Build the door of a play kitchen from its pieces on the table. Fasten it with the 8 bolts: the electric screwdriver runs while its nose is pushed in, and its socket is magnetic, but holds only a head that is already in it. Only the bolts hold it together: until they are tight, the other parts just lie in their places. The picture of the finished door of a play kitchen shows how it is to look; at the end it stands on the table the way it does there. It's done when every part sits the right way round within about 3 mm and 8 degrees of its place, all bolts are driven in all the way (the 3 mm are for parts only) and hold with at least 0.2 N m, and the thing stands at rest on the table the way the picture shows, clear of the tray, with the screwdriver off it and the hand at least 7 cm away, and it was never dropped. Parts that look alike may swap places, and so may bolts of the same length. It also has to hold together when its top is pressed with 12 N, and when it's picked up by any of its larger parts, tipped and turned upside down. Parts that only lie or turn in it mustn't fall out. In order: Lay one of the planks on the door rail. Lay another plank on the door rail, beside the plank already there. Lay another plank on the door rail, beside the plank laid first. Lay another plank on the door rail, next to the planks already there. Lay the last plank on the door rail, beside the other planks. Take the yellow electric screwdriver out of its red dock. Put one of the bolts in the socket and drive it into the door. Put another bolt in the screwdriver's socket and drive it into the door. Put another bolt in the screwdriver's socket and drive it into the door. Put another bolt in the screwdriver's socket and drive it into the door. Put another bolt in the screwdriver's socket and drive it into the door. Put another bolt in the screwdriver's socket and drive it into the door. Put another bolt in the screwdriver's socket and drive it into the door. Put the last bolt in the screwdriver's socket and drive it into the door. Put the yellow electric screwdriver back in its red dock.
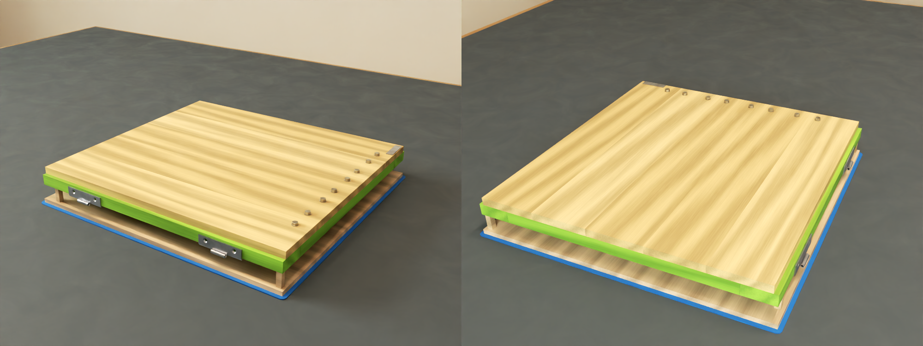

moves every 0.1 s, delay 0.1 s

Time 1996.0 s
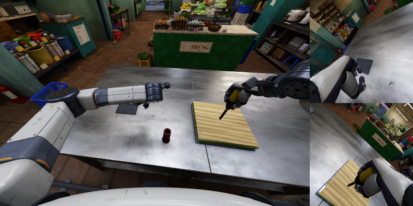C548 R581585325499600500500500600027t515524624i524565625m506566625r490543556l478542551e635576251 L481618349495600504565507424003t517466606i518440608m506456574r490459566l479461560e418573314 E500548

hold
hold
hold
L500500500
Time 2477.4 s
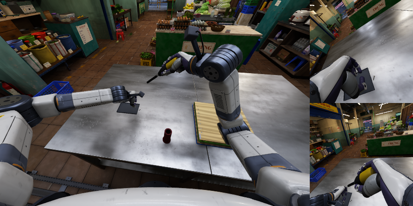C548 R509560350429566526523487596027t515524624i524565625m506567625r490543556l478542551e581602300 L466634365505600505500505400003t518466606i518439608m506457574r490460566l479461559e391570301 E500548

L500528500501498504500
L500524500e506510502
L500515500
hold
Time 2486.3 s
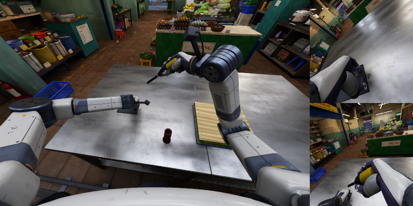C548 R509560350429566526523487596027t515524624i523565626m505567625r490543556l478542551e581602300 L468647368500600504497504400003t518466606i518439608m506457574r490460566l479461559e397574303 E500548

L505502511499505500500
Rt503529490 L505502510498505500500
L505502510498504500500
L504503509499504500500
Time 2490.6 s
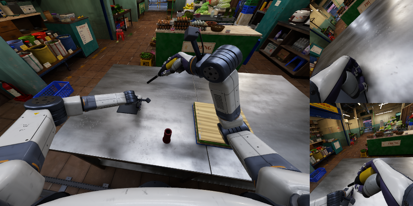C548 R509560350429566526523487596027t515524624i523565626m505567625r490543556l478542551e580602300 L470652376499600500488500401003t519466606i518441608m506457574r490460566l479461559e402576306 E500548

L488501504500494500500
L487501504500494500500
L486502504500494500500t498500500
L486502504500494500500
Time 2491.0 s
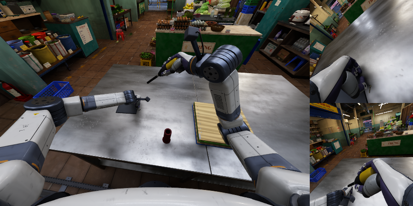C548 R509560350429566526523487596027t515524624i523565626m505567625r490543556l478542551e580602300 L467652377500600500495500400003t518466607i518441608m506457574r490460566l479461559e401577306 E500548

L485502504500494501500i499498501
L485502504499494501500
L485502504499494500500i499498501
L486503504500494500500
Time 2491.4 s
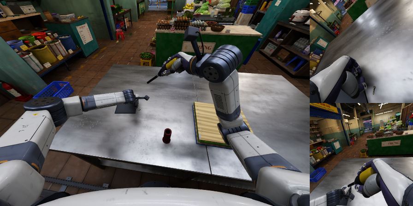C548 R509560350429566526523487596027t515524624i523565626m505567625r490543556l478542551e580602300 L464652379499600500502500400003t518466607i518441607m506457574r490460566l479461559e401577306 E500548

L485503504500494500500
L485504503500494500500
L484504503500494500500t497500500i499497502
L484504503499494501500
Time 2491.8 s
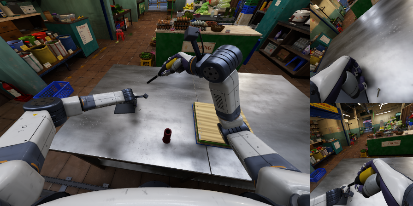C548 R509560350429566526523487596027t515524624i523565626m505567625r490543556l478542551e580602300 L461651380500600500509500400002t518466606i518441607m506457574r490460566l479461559e401577305 E500548

L486504503499495501500t497501500
L490503502i499497502
L494499501500498500500
L497494501t498501501i499496501e499494501
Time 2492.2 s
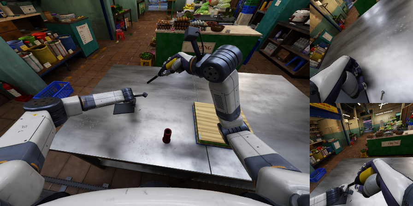C548 R509560350429566526523487596027t515524624i523565626m505567625r490543556l478542551e580602300 L459651381499600500513500401002t517466605i518440608m506456574r490460566l479461559e401577305 E500548

L501487500500498500500t498501501i499497501
L504481498501497500500t500501501
L508484493501494500500t501500500i500502499
L508492487501488501500t502500500
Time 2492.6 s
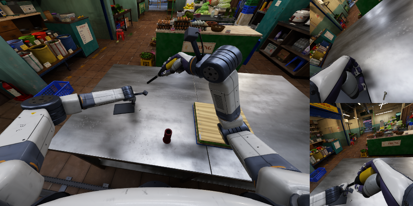C548 R509560350429566526523487596027t515524624i523565626m505567625r490543556l478542551e581602300 L461646380499600500517500402005t516467607i518437609m506456574r490460566l479461559e402574306 E500548

L509499482501484501500
L508501480501482501500
L508501480502481501500i500501500e512505505
L509502479502481501500
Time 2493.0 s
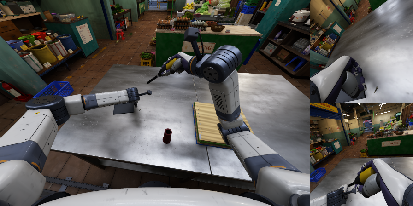C548 R509560350429566526523487596027t515524624i523565626m505567625r490543556l478542551e581602300 L464645373498600502540502408004t517467607i518439608m506456574r490460566l479461559e405577308 E500548

L509502479502482501500
Rm500486494 L508501480501482501500
L507501481501483501500
L506501485501486501500
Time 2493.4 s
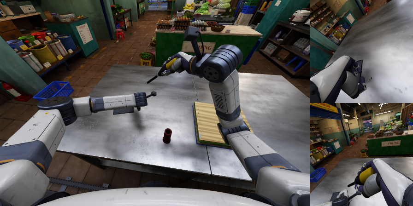C548 R509560350429566526523487596027t515524624i523565626m505567625r490543556l478542551e581602300 L467645366496600504560505420004t518467607i518439608m506456574r490460566l479461559e410579309 E500548

L505501490500491501500
L502500496
L500500499500499500500
hold
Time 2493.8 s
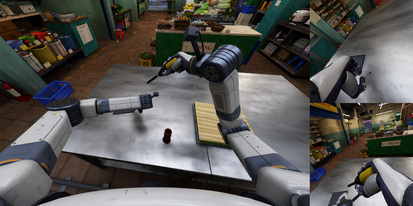C548 R509560350429566526523487596027t515524624i523565626m505567625r490543556l478542551e581602300 L469645361495600504571506430004t518467607i518439608m506456574r490460566l479461559e414582309 E500548

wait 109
Rt503529491
Rm500487495
hold
Rt503529490
hold
hold
hold
hold
hold
hold
hold
hold
hold
hold
L501500500
L502502503
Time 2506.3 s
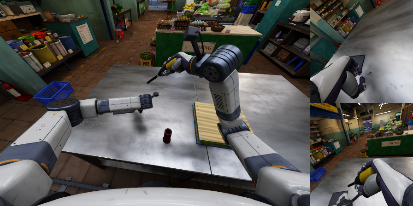C548 R509560350429566526523487596027t515524624i523565626m505567625r490543556l478542551e581602300 L469645361495600504571506430004t518467607i518439608m506456574r490460566l479461559e414582309 E500548

L503505506500501500500
L503506507
L502506506500501500500e505498502
L502505505500501500500
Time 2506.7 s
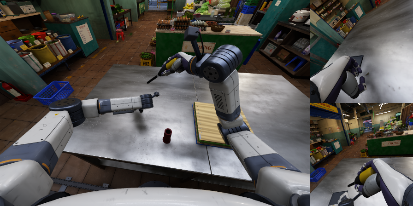C548 R509560350429566526523487596027t515524624i523565626m505567625r490543556l478542551e581602300 L470647364495600504570506429004t518467607i518439608m506456574r490460566l479461559e416582310 E500548

L502504504500501500500
L501505501
L500504501
hold
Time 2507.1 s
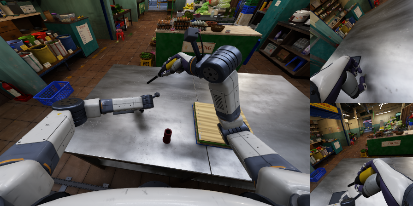C548 R509560350429566526523487596027t515524624i523565626m505567625r490543556l478542551e581602300 L470650365495600504569506428004t518467607i518439608m506456574r490460566l479461559e417583310 E500548

hold
Ri499487496 L500500499
hold
hold
Ri498488496
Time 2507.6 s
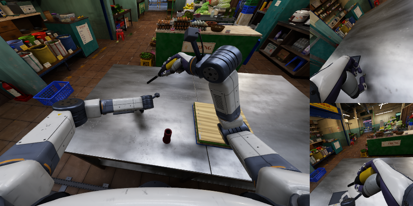C548 R509560350429566526523487596027t515524624i524565625m505567625r490543556l478542551e581602300 L470650365495600504569506428004t518467607i518439608m506456574r490460566l479461559e417583310 E500548

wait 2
L500501500
L500502500
L500503500
L500503499
L500503499
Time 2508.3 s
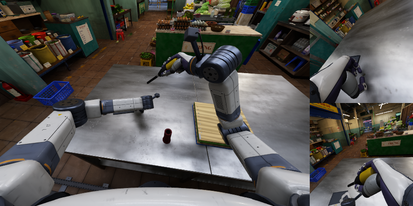C548 R509560350429566526523487596027t515524624i524565625m505567625r490543556l478542551e581602300 L470651365495600504569506428004t518467607i518439608m506456574r490460566l479461559e417584310 E500548

L500502499
L500503500
L499503500501500500500
L499503499
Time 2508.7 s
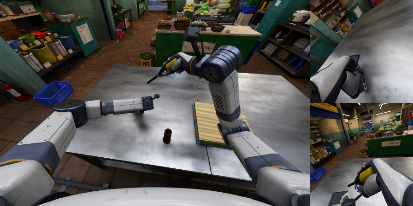C548 R509560350429566526523487596027t515524624i524565625m505567625r490543556l478542551e581602300 L470652365495600504569506428004t517467606i518439608m506456574r490460566l479461559e417584310 E500548

L500500500
Lt500500501
hold
hold
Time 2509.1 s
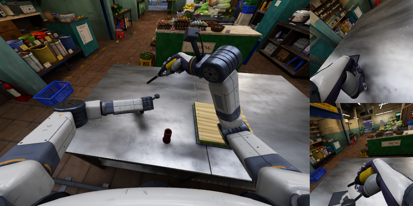C548 R509560350429566526523487596027t515524624i524565625m505567625r490543556l478542551e581602300 L470652365495600505569507428004t518466607i518439608m506456574r490460566l479461559e417584310 E500548

hold
L499500500
hold
Ri497487496
hold
Rt504529490 L500501500
L500502500
L500503500t500499499i500502499
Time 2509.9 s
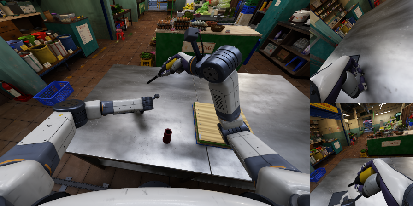C548 R509560350429566526523487596027t515524624i523565626m505567625r490543556l478542551e581602300 L470652365495600505569507428004t518466607i518439608m506456574r490460566l479461559e417584310 E500548

Rt503529490 L499503500t500497498i501504498m500500498r500499498l500499498
L499503500m500500497r500500497l501500497
L499503500500500501500m500500497l501500497
Lt500498500i500502499m500500497r500500497l501500498
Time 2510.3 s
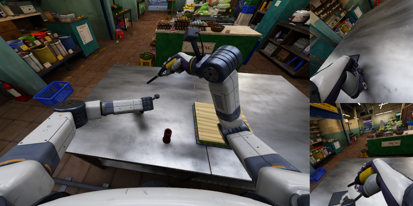C548 R509560350429566526523487596027t515524624i523565626m505567625r490543556l478542551e581602300 L470653365495600505569507428000t517464604i519443606m506456572r490460563l479461557e417585310 E500548

Lm500500497r500500497l500500498
Lt500498501m500500497r500500497l500500498
Li500501500m500500497r500500497l500499498
Lm500500497l500499498
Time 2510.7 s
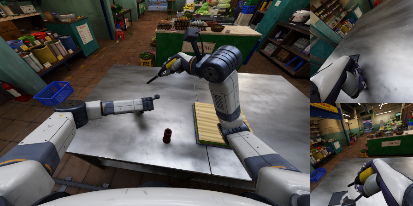C548 R509560350429566526523487596027t515524624i523565626m505567625r490543556l478542551e581602300 L470653365494600505569507428000t517463604i519444606m506456568r491460560l479461555e417585310 E500548

Lt500498500i500501500m500500497r499499498
Li500501500m500499498l500499499
Lr500499499l500499499
Lr500498499
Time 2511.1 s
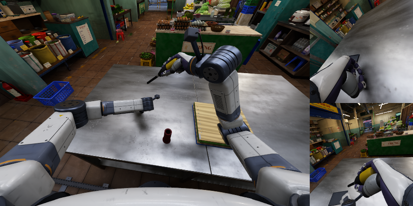C548 R509560350429566526523487596027t515524624i523565626m505567625r490543556l478542551e581602300 L470653365494600505569507428000t517462604i519445606m506456565r490459558l479460553e417585310 E500548

Li500501500
Lt500499500
hold
Rt502529490 Lt500498500i500501500
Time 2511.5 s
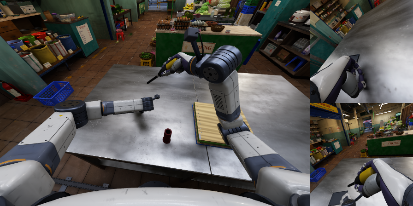C548 R509560350429566526523487596027t515524624i523565626m505567625r490543556l478542551e581602300 L470653365494600505569507428000t517461604i519446606m506456565r490458557l478459552e417585310 E500548

hold
hold
hold
L499501500i500502500
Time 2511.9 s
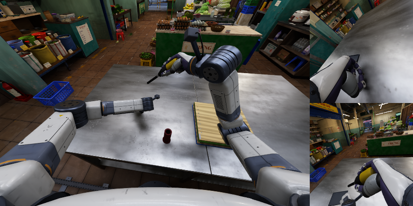C548 R509560350429566526523487596027t515524624i523565626m505567625r490543556l478542551e581602300 L470653365494600505569508428000t517460604i519446606m506456565r490458557l478459552e417585310 E500548

L500499500
L500498500
L499496500t500498500
L499494500
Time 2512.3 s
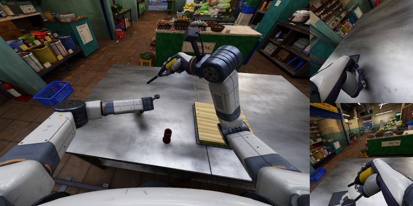C548 R509560350429566526523487596027t515524624i523565626m505567625r490543556l478542551e581602300 L470652365494600505569507428000t517460604i519447607m506456565r490458557l478459552e417584310 E500548

L500493500i500502499
L501490500t501498500
L500486500
L500487500
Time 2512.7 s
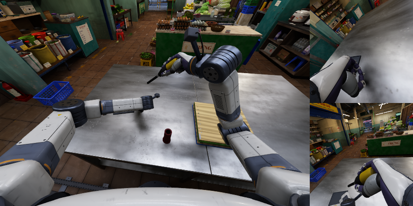C548 R509560350429566526523487596027t515524624i523565626m505567625r490543556l478542551e581602300 L470649365494600505569507428000t518460605i519446607m506456565r490458557l478459552e416583310 E500548

L500493500t500498499i500503499
hold
hold
Li501503498
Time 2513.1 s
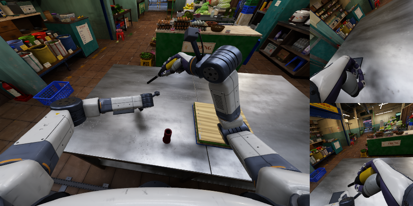C548 R509560350429566526523487596027t515524624i523565626m505567625r490543556l478542551e581602300 L470646365494600505569507428000t518460606i519447607m506456565r490458557l478459552e416582310 E500548

Lt500497498
hold
Lt500497499
hold
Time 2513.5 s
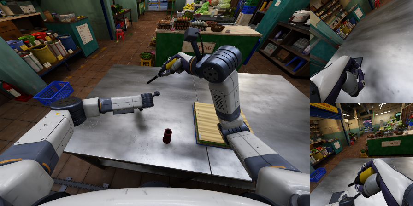C548 R509560350429566526523487596027t515524624i523565626m505567625r490543556l478542551e581602300 L470646365494600505569507428000t518460605i519447607m506455565r490458557l478459552e416582310 E500548

hold
hold
hold
hold
hold
hold
hold
hold
hold
hold
Rt503529490
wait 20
Lt500497498
hold
hold
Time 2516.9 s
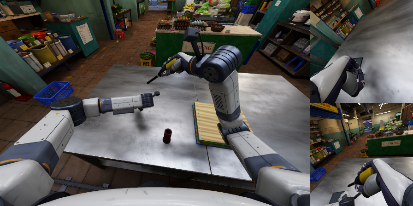C548 R509560350429566526523487596027t515524624i523565626m505567625r490543556l478542551e581602300 L470646365494600505569507428000t518459606i519447607m506455565r490458557l478459552e416582310 E500548

hold
Li500503499
hold
hold
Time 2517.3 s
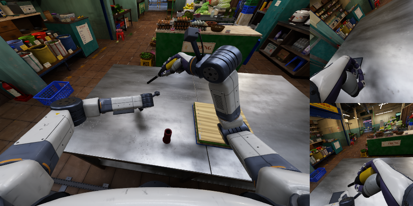C548 R509560350429566526523487596027t515524624i523565626m505567625r490543556l478542551e581602300 L470646365494600505569507428000t518460606i519447607m506455565r490458557l478459552e416582310 E500548

hold
hold
hold
hold
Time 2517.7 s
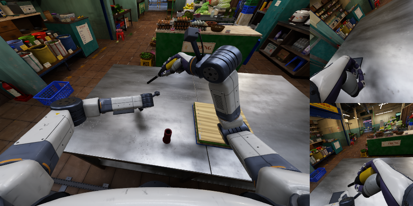C548 R509560350429566526523487596027t515524624i523565626m505567625r490543556l478542551e581602300 L470646365494600505569507428000t517460606i519447607m506455565r490458557l478459552e416582310 E500548

hold
hold
L500499499
L500493499
L499484500
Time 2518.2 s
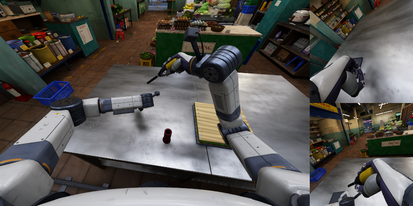C548 R509560350429566526523487596027t515524624i523565626m505567625r490543556l478542551e581602300 L470646365494600505569507428000t517460606i519447607m506455565r490458557l478459552e416582310 E500548

L499478500500502499500e493487502
L500476499500505499500
L500474499500508498500
L500474499500510498500
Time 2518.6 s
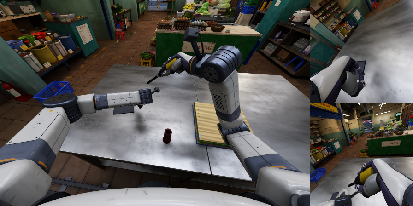C548 R509560350429566526523487596027t515524624i523565626m505567625r490543556l478542551e581602300 L470637365496600505566507425000t517460606i519447607m506455565r490458557l478459552e413578311 E500548

L499473500500512498500
L499474499501513497500
L499473500501514497500e479483494
L499474499501514497500
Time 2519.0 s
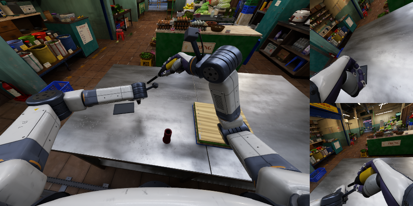C548 R509560350429566526523487596027t515524624i523565626m505567625r490543556l478542551e581602300 L470624365501600507549505413000t517460606i519447607m506455565r490458557l478459552e404570309 E500548

L499474500500514497500
L499475500500514496500
L499474500501515496500
L499475499501515497500e482486490
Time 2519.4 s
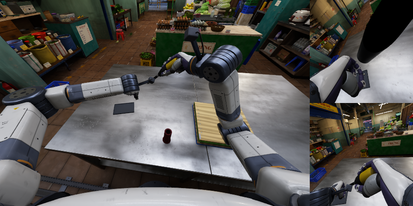C548 R509560350429566526523487596027t515524624i523565626m505567625r490543556l478542551e581602300 L470614365507600506531504405000t517460606i519447607m506455565r490458557l478459552e396565305 E500548

L499474500501514497500
L498474499501514497500
L498476499501514496500
L499477500500514495500
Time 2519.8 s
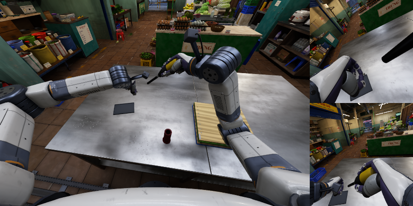C548 R509561350429566526523487596027t515524624i523565626m505567625r490543556l478542551e581603299 L469603364513599506510505401000t517460606i519447607m506455565r490458557l478459552e389561301 E500548

L500480500499513494500
L499482500500513492500
L499487500499512491500
L498492500498510490500
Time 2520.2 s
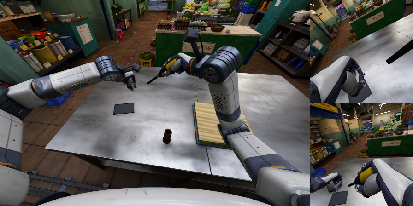C548 R509561350429566526523487596027t515524624i523565626m505567625r490543556l478542551e581602299 L470597364522598503494504400000t517460606i519447607m506455565r490458557l478459552e385559297 E500548

L498497500498509489500
L498502500497508488500
L497505501497506487500e490507489
L497508501496505486500
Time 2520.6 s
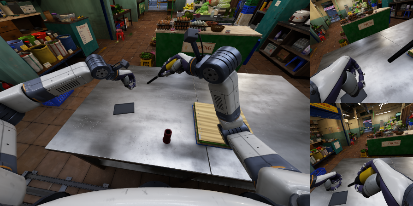C548 R509561350429566526523487596027t515524624i523565626m505567625r490543556l478542551e581602299 L470595364537593495482502402000t517460606i519447607m506455565r490458557l478459552e381561293 E500548

L497509501496505486500
L498509500496504487500
L498511500496504487500i501503498
L498511500495504486500
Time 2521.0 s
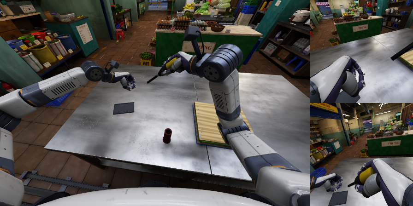C548 R509560350429566526523487596027t515524624i523565626m505567625r490543556l478542551e581602300 L469598364556582486475501403000t517460606i519447607m506455565r490458557l478459552e378566288 E500548

L498511500495504486500
L498511500496504486500
Ri499487495 L498511501496504487500
L498511501496504487500
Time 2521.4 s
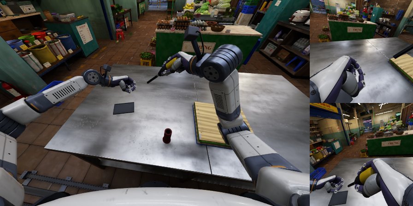C548 R509560350429566526523487596027t515524624i523565625m505567625r490543556l478542551e581602300 L469603364569568477469500405000t517460605i520447607m506455565r490458557l478459552e378574286 E500548

L499509501497504489500
L500508500498503491500
L500504499499501495500
L500502499499500498500
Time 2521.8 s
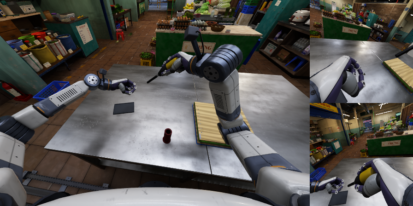C548 R509560350429566526523487596027t515524624i524564625m505567625r490543556l478542551e581602300 L469605364577558472465501406000t517460605i520447607m506455565r490458557l478459552e379580285 E500548

R499499499
R498501500
R498502500i497487496
R497503501
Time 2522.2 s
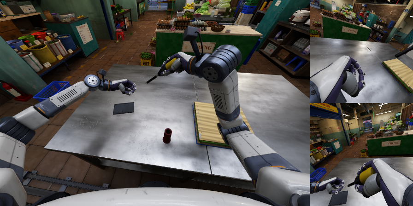C548 R508561350429566526523487596027t515524624i524564625m505567625r490543556l478542551e580602300 L469605364577558472465501406000t517460605i520447607m506455565r490458557l478459552e379580285 E500548

R497502501
R497503501t504529491
R497503501
R496504501t504529490
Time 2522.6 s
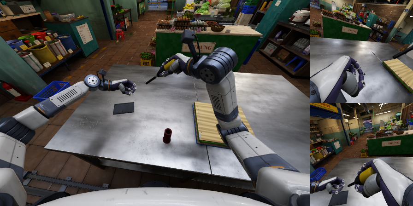C548 R507562350429566526523487596027t515524624i523565625m505567625r490543556l478542551e580603299 L469605364577558472465501406000t517460605i520447607m506455565r490458557l478459552e379580285 E500548

R495504501t503529490
R494504501
R495505502
R495506502
